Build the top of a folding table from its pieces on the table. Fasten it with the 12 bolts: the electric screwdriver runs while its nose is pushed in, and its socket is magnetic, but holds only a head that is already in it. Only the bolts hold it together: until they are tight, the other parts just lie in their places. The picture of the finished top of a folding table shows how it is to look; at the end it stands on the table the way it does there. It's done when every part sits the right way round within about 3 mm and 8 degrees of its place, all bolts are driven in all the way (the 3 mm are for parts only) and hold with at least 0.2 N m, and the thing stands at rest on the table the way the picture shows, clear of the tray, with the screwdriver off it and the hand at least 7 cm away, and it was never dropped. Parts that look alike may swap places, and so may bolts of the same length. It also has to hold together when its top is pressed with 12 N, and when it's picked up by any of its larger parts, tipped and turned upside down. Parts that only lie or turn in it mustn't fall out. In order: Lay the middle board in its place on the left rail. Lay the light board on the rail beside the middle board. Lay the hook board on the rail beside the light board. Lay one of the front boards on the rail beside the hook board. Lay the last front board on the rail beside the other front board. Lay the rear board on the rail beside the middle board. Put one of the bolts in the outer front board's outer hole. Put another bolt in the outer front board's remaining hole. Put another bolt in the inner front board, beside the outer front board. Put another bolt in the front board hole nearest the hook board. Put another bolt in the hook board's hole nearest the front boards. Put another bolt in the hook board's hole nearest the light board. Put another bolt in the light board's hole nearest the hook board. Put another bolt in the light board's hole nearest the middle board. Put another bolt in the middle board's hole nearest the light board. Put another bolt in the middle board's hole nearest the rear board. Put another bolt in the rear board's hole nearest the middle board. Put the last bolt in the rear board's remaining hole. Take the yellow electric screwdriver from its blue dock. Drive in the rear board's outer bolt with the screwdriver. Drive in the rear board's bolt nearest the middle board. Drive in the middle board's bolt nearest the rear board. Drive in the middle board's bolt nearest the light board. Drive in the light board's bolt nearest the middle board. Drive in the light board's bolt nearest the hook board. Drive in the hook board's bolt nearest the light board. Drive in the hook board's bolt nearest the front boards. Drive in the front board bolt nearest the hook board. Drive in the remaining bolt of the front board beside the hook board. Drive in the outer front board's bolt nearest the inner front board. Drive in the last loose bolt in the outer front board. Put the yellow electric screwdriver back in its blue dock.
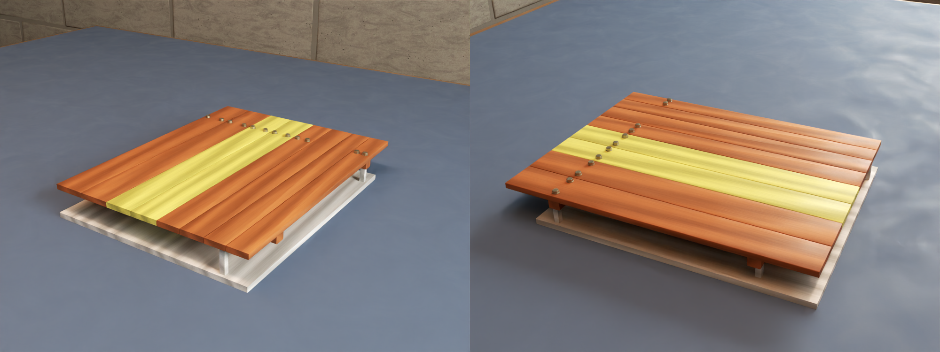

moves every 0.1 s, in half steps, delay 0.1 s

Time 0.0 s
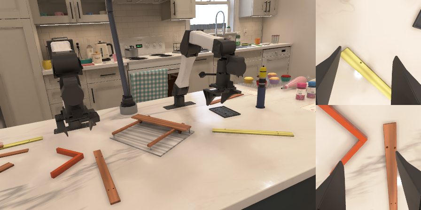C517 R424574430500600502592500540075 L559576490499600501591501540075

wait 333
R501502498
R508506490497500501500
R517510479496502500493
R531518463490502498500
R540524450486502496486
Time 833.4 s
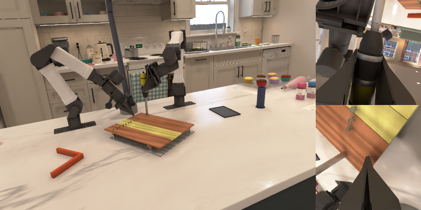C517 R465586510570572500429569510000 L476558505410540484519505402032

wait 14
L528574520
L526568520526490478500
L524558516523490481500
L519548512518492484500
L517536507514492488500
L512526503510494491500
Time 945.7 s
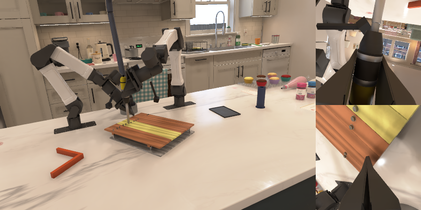C517 R465586510570572500429570509000 L456557482408540493508502400032

hold
L532600528
hold
L533602525
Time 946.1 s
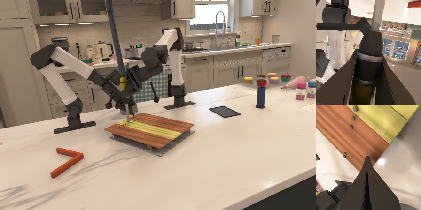C517 R465586510570572500429569509000 L455557483408540494508502400032

hold
hold
L532602526
hold
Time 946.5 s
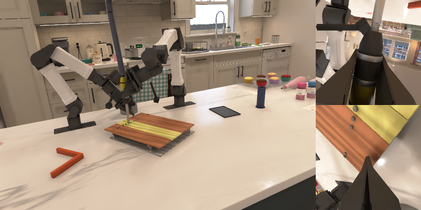C517 R465586510570572500429569509000 L456557483408540493508502400032

L532602528538488472500
hold
L530602528
L530602528536488472500
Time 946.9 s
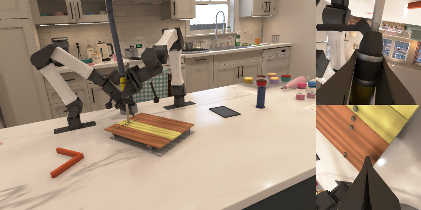C517 R465586510570572500429569509000 L456557483408540493508502400032

L535602525
L535604525
hold
L532604528
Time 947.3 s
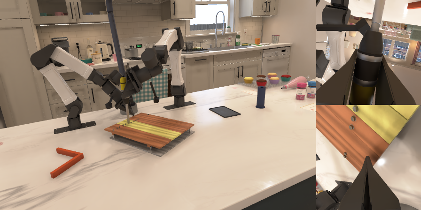C517 R465586510570572500429570509000 L456557482408540493508502400032

L533606529
hold
hold
hold
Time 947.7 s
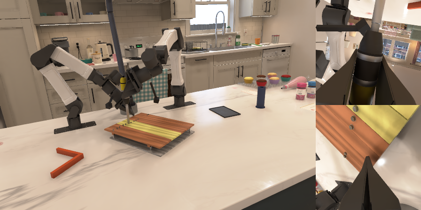C517 R465586510570572500429569509000 L455557483408540493508502400032

hold
L532606528
hold
L534606527
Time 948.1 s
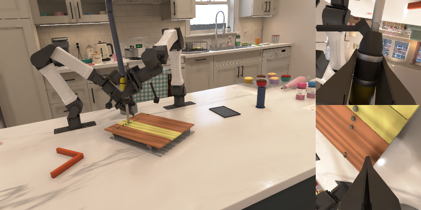C517 R465586510570572500429569509000 L455558483408540494508502400032

hold
hold
L533608529
hold
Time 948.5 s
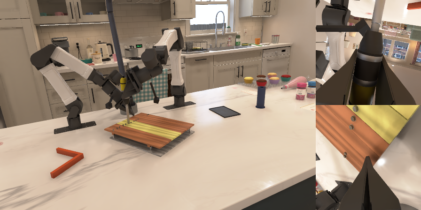C517 R465586510570572500429569509000 L455558483408540493508502400032

L531606530
hold
hold
hold
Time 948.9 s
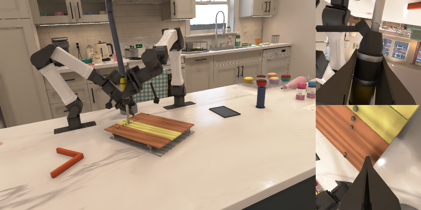C517 R465586510570572500429569509000 L455558483408539494508502400032

hold
hold
hold
hold
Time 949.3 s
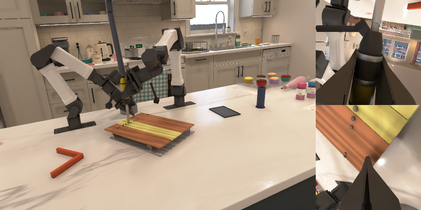C517 R465586510570572500429569509000 L455558483408539493508502400032

hold
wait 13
L532602528
L532598526533490473500
L532586522530490476500
